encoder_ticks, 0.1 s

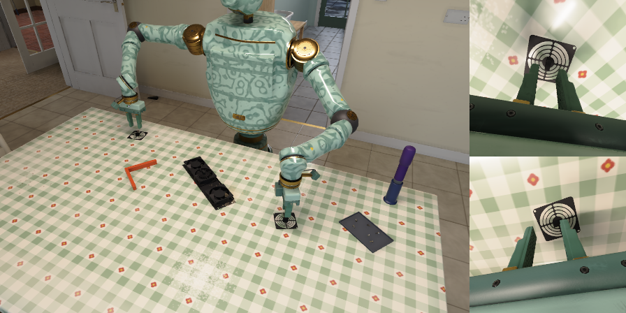R joints 63 94 -86 120 95 -73 46, 314 -453 72, 1 0 -100, 7 -100 0, 36. L joints 55 45 -51 81 96 -111 -1, 524 345 51, -2 1 -100, 89 46 -1, 26. Torso joints 304. Base. Camera 1301 505 821, -74 -34 -58, -42 91 1
2769,3116,1071,3417,3134,1216,2576,36,2673,2558,1468,2971,3141,786,2040,26,304,0,0,2048

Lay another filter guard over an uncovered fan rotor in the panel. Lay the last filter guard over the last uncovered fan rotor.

2738,3125,1041,3391,3095,1287,2466,36,2652,2552,1475,2959,3108,828,2004,26,304,0,0,2048
